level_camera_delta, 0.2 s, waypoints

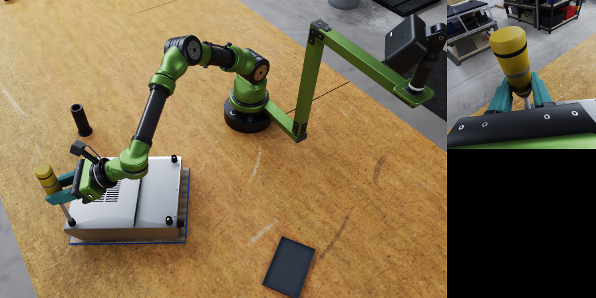R -400 783 552, -91 41 -6, -7 0 100, 36. Camera 997, 0 75 66, 100 1 0

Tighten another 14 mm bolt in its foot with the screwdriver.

R500504500499500500490
